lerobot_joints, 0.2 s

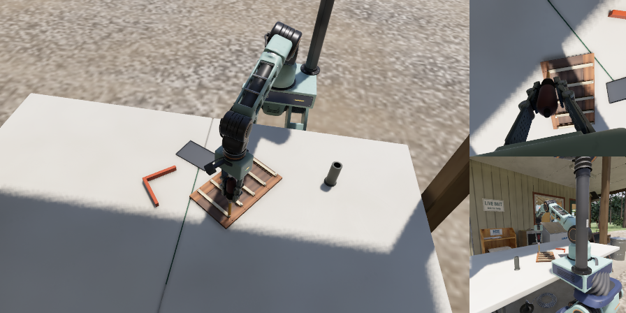R joints 2 50 -17 57 13 73 13, 668 -112 157, 2 -1 -100, -49 -87 -1, 30. Torso joints 280. Base. Camera 1290 -49 1035, -66 -6 -75, -15 99 5
{"j1.pos": 1.6, "j2.pos": 50.4, "j3.pos": -17.2, "j4.pos": 56.9, "j5.pos": 13.4, "j6.pos": 73.2, "j7.pos": 13.0, "grip.pos": 22, "t1.pos": 280.2, "forward.pos": 0.0, "left.pos": 0.0, "turn_left.pos": 0.0}

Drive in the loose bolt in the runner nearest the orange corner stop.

{"j1.pos": 1.7, "j2.pos": 50.8, "j3.pos": -17.1, "j4.pos": 56.8, "j5.pos": 13.5, "j6.pos": 72.9, "j7.pos": 12.9, "grip.pos": 1, "t1.pos": 280.2, "forward.pos": 0.0, "left.pos": -0.1, "turn_left.pos": 0.0}
